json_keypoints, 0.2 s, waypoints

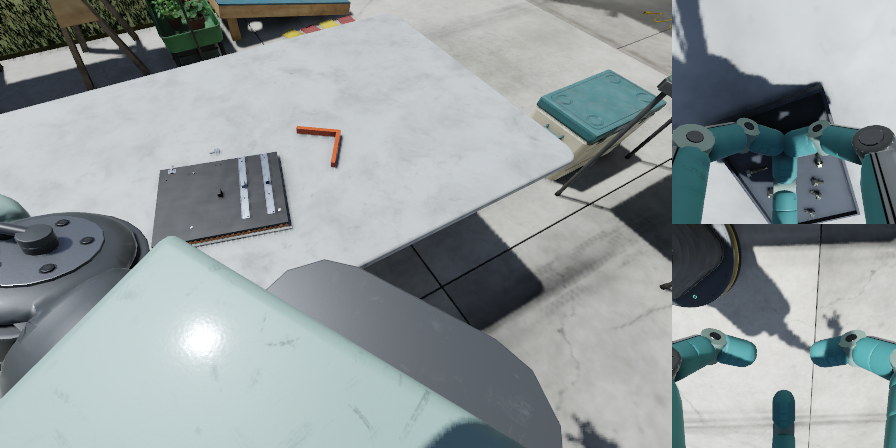R 384 -344 1030, 0 0 -100, 43 -90 0, 43, tips 0 -30 133, 26 15 133, -25 14 133. L -28 771 770, 0 0 -100, -80 60 0, 0, tips 0 7 132, 8 -4 132, -7 -3 132. Base. Head 30 59. Camera 81 36 1372, 45 26 -85, 50 -87 0
{"right": {"points": [384.0, -344.2, 1149.6, 370.4, -315.5, 1029.6, 397.8, -372.6, 1029.6], "thumb": [0.0, -30.3, 133.0], "index": [25.7, 14.5, 132.9], "middle": [-25.4, 14.4, 132.6]}, "left": {"points": [-28.1, 771.5, 890.4, -36.0, 777.0, 770.4, -19.9, 765.1, 770.4], "thumb": [0.0, 7.3, 132.0], "index": [7.7, -3.5, 131.7], "middle": [-6.7, -3.2, 131.9]}, "base": [0.0, 0.0, 0.000], "head": [0.523, 1.021]}

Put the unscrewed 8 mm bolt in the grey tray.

{"right": {"points": [383.9, -344.2, 1149.6, 370.3, -315.5, 1029.7, 397.7, -372.7, 1029.6], "thumb": [0.0, -30.2, 133.0], "index": [25.9, 14.5, 133.0], "middle": [-25.6, 14.6, 132.7]}, "left": {"points": [-26.0, 772.2, 887.5, -34.0, 777.8, 767.5, -17.9, 765.9, 767.5], "thumb": [0.0, 4.8, 130.0], "index": [5.7, -2.5, 130.6], "middle": [-4.1, -1.5, 130.4]}, "head": [0.521, 1.021]}
